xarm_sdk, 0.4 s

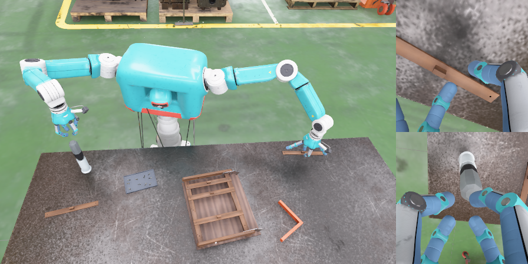R 443 -292 271, 0 0 -100, 92 -39 0, 26, tips 0 -20 123, 20 0 123, 0 20 123, -20 0 123. L 184 773 59, 0 -1 -100, 100 -1 0, 22, tips 0 18 123, 96 0 108, 0 -17 123, -93 0 112. Base. Camera 1057 310 1105, -65 -7 -76, -16 99 4
right.set_servo_cartesian([442.8, -292.5, 271.0, 179.7, 0.0, 67.2])
right.set_gripper_position(177)
right.move_thumb(0.0, -19.6, 123.1)
right.move_index(19.6, 0.0, 123.1)
right.move_middle(0.0, 20.1, 123.0)
right.move_ring(-19.6, 0.0, 123.2)
left.set_servo_cartesian([183.6, 773.2, 58.6, 179.9, 0.5, 89.5])
left.set_gripper_position(147)
left.move_thumb(0.0, 18.0, 123.1)
left.move_index(96.1, 0.0, 108.4)
left.move_middle(0.0, -17.2, 123.1)
left.move_ring(-92.6, 0.0, 111.7)
base.move(0.0, 0.0, 0.0)

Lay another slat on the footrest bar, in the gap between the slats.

right.set_servo_cartesian([442.9, -292.6, 270.9, 179.7, 0.0, 67.2])
right.set_gripper_position(179)
right.move_index(19.5, 0.0, 123.1)
right.move_middle(0.0, 20.2, 123.0)
right.move_ring(-19.5, 0.0, 123.3)
left.set_servo_cartesian([147.7, 784.9, 42.3, 179.8, -0.3, 99.6])
left.move_thumb(0.0, 18.1, 123.1)
left.move_index(96.2, 0.0, 108.3)
left.move_middle(0.0, -16.8, 123.3)
left.move_ring(-96.2, 0.0, 108.2)
